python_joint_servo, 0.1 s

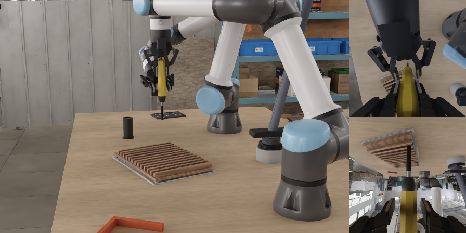R joints -33 -15 132 57 43 -157, 354 -243 225, -9 93 -35, -100 -9 0, 52. L joints 55 30 59 89 90 -37, 353 -236 292, -1 0 -100, -100 5 1, 29. Camera 569 1569 539, -14 -96 -23, -99 15 0
right.servo_j([-0.580, -0.260, 2.306, 1.003, 0.746, -2.736])
right.gripper.move(0.052)
left.servo_j([0.963, 0.532, 1.029, 1.554, 1.570, -0.654])
left.gripper.move(0.029)

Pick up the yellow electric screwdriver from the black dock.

right.servo_j([-0.592, -0.259, 2.300, 0.992, 0.757, -2.745])
left.servo_j([0.963, 0.532, 1.026, 1.551, 1.571, -0.653])
left.gripper.move(0.019)
